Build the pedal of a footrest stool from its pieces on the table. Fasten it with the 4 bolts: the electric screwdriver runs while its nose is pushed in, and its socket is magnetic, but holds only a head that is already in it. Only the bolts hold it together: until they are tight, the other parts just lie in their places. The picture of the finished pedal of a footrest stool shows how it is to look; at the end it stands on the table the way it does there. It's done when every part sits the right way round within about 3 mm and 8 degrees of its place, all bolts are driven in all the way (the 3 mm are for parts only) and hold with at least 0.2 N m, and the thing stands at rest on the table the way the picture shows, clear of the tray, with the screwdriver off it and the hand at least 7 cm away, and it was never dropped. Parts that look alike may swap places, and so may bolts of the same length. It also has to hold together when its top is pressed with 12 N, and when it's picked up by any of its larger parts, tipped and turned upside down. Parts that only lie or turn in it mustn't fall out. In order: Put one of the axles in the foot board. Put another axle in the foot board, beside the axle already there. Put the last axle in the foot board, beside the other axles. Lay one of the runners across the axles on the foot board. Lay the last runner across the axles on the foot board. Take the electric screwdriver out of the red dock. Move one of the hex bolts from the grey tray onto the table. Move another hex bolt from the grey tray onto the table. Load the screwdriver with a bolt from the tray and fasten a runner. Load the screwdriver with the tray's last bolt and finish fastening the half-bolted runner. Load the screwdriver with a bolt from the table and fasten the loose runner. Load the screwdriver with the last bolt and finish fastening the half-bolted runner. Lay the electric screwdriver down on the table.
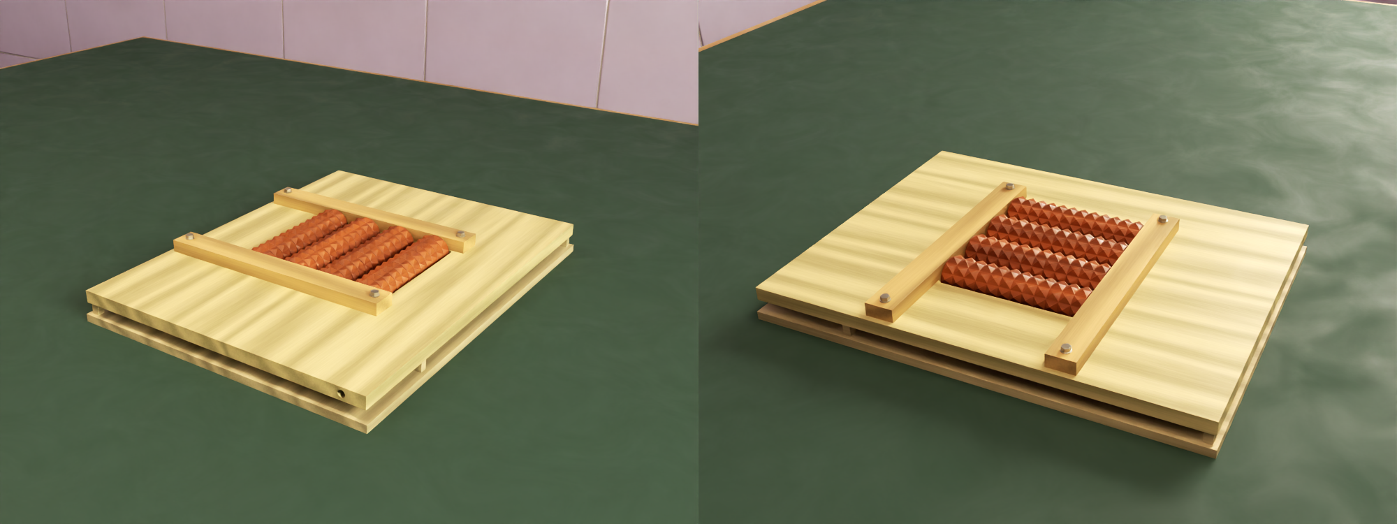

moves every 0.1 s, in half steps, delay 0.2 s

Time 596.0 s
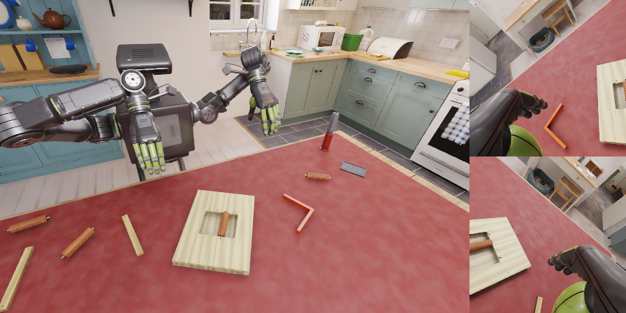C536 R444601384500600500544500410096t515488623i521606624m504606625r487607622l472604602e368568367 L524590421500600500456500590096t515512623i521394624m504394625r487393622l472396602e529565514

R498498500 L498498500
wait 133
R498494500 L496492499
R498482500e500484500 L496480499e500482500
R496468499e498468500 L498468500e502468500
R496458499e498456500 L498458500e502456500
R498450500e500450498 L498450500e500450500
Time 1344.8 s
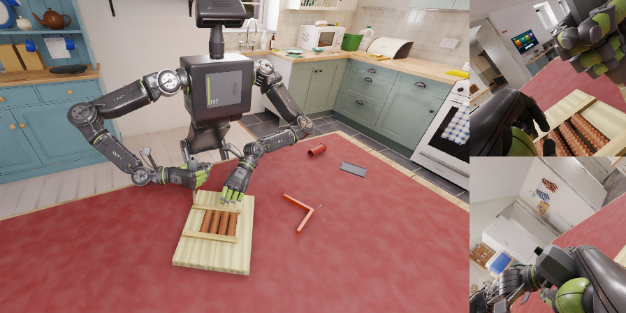C536 R480621402575500566566494425000t515550622i516560624m506543578r490538574l478535571e372590425 L496648382469589467530542586003t517466607i518440608m506456574r490460566l479461559e578616467

R498474500
R500462500
R499460504
R499462506
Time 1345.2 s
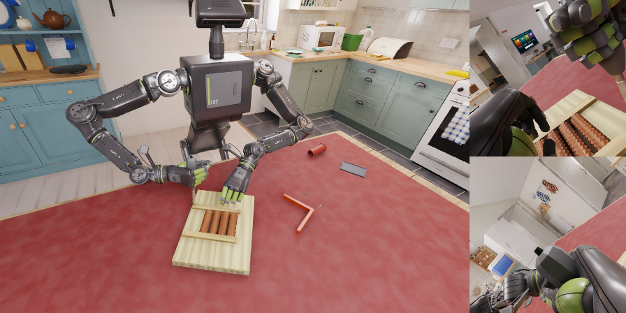C536 R479617401576497565565495424000t515551622i516560624m506543578r490538574l478535571e372589425 L496648382469589467530542586003t517466607i518440608m506456574r490460566l479461559e578616467

R501470504
R502480502
R502488502
hold
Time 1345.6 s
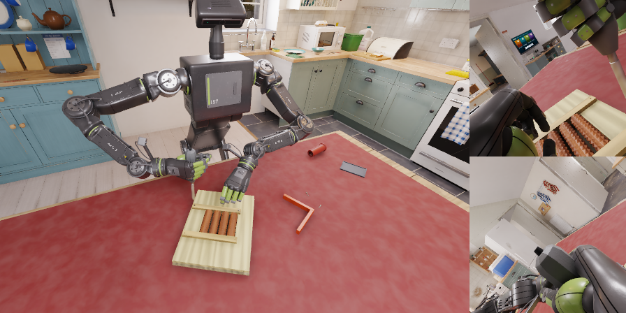C536 R479610402576498565565495424000t515551622i516560624m506543578r490538574l478535571e370584426 L496648382469589467530542586003t517466607i518440608m506456574r490460566l479461559e578616467

hold
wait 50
L502498502
L518500512501504496500
L540502522504508491500e538464505
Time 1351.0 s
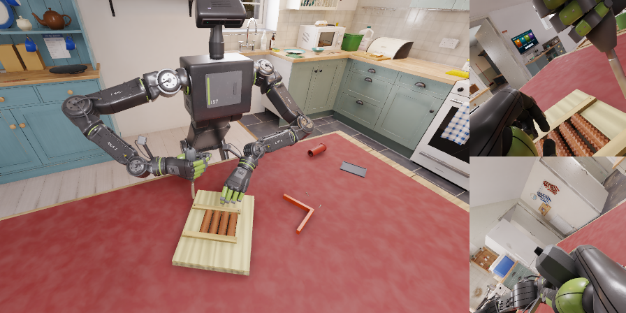C536 R479610402576498565565495424000t515551622i516560624m506543578r490538574l478535571e370584426 L496648382469589467530542586003t517466607i518440608m506456574r490460566l479461559e578616467

L561502531505510485500
L577500536505514483500
L586500541508516481500
L591500545508516479500e562416525
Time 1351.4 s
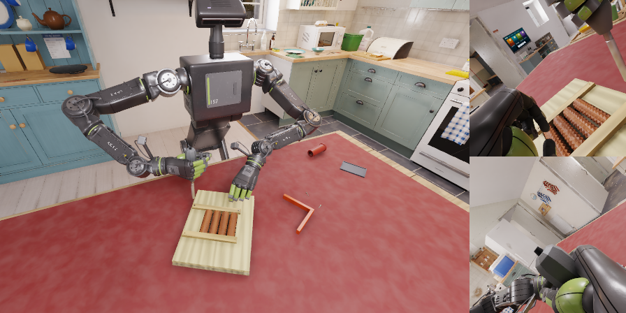C536 R479610402576498565565495424000t515551622i516560624m506543578r490538574l478535571e370584426 L506649387475592471539537585003t517466607i518440608m506456574r490460566l479461559e585610469

L589502544508516479500
L589504542508516479500
L588508540510520482500
L586510538509522485500e526406515
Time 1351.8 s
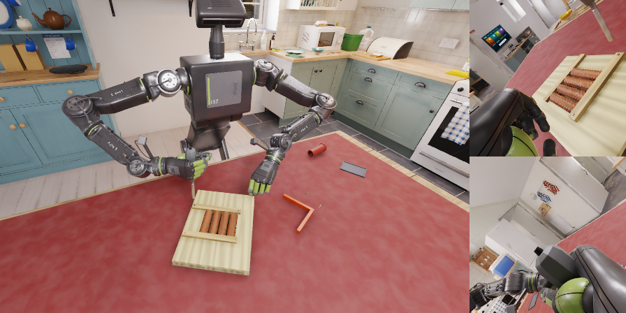C536 R479610402576498565565495424000t515551622i516560624m506543578r490538574l478535571e370584426 L524650395485596477552527581003t517466607i518440608m506456574r490460566l479461559e599593475

L580508530508518489500
L571508522507516493500e511450514
L564508519505516495500e514502531
L569510522507518495500e519542549
